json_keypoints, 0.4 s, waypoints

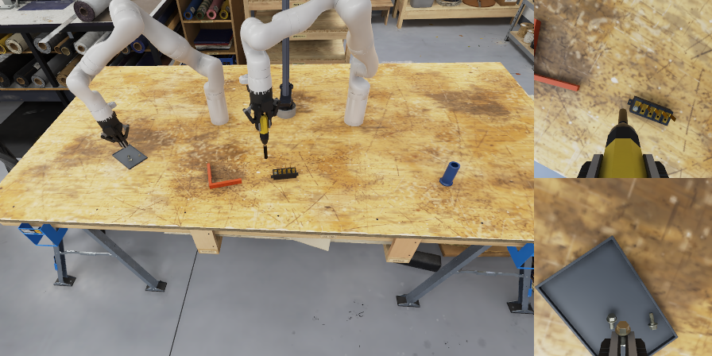R 341 -698 84, -2 14 -99, -34 93 14, 4. L 454 -56 280, 0 0 -100, -52 86 0, 31. Camera 1360 70 965, -68 -10 -73, -8 99 -5
{"right": {"points": [342.7, -715.6, 202.8, 344.7, -709.3, 82.4, 336.6, -687.4, 85.7]}, "left": {"points": [454.5, -56.6, 400.1, 440.9, -34.7, 280.3, 467.1, -78.0, 280.0]}}

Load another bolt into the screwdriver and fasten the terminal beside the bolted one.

{"right": {"points": [360.6, -688.7, 219.9, 363.2, -660.2, 102.9, 347.5, -648.5, 107.2]}, "left": {"points": [454.6, -58.7, 403.0, 444.2, -41.6, 283.0, 463.8, -77.5, 283.1]}}
